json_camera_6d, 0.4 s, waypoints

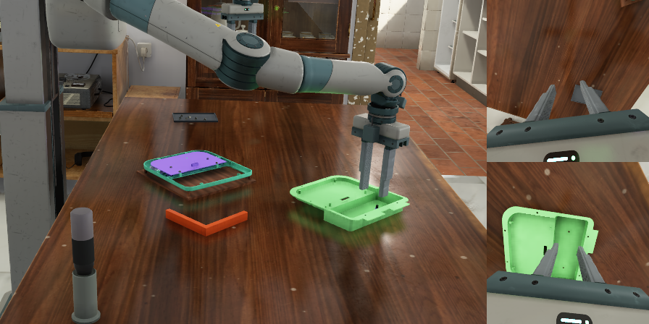R 308 61 1644, -4 94 33, 67 27 -69, 46. L -9 -334 2211, -5 94 33, -85 13 -51, 60. Base. Camera 654, 4 -94 -33
{"right": {"position": [0.308, 0.061, 1.644], "rotation": [0.739, -0.193, 0.646, 0.673, 0.275, -0.687], "gripper": 0.046}, "left": {"position": [-0.009, -0.334, 2.211], "rotation": [0.524, 0.301, -0.797, -0.851, 0.134, -0.508], "gripper": 0.060}, "base": [0.000, 0.000, 0.000]}

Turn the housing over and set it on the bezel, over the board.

{"right": {"position": [0.306, 0.081, 1.651], "rotation": [0.739, -0.196, 0.644, 0.673, 0.268, -0.690], "gripper": 0.046}, "left": {"position": [-0.009, -0.334, 2.211], "rotation": [0.524, 0.300, -0.797, -0.851, 0.135, -0.508], "gripper": 0.060}, "base": [0.000, 0.000, 0.000]}
